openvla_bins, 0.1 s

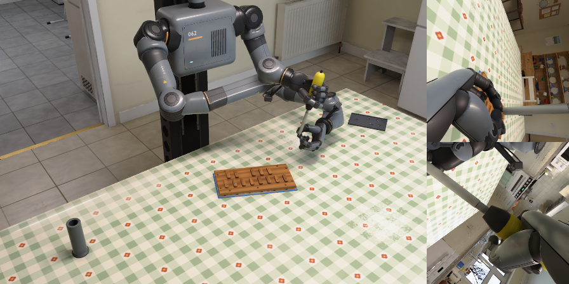R 357 -128 1423, 43 56 -70, 87 -6 48, 0, tips 38 57 105, 24 36 71, 6 36 70, -12 32 64. L 295 -18 1554, -93 -5 -35, -12 -88 45, 0, tips 18 -41 107, 24 -52 108, 6 -44 68, -13 -41 61. Base. Camera 950, -2 -84 -55

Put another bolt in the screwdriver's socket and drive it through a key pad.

128 128 128 128 128 128 0 128 128 128 128 128 128 128 128 128 128 128 128 128 128 128 128 128 128 1 128 128 128 128 128 128 128 128 128 128 128 128 128 128 128
